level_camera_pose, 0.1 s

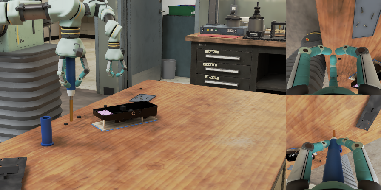R -234 307 1312, -2 100 1, -100 -2 5, 23, tips 0 -18 145, 18 7 146, -17 12 146. L -147 455 2084, 0 100 0, 100 0 2, 12, tips 0 14 133, 12 -7 133, -12 -7 133. Base. Camera 576, 0 26 97, 100 0 0
R442577578498600501400498505023t500500500i500500500m500500500 L463614771500600500600500502012t500500500i500500500m500500500 B500500500

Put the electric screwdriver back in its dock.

R442576578498600501400498505008t500525485i467484477m532481476 B499465508
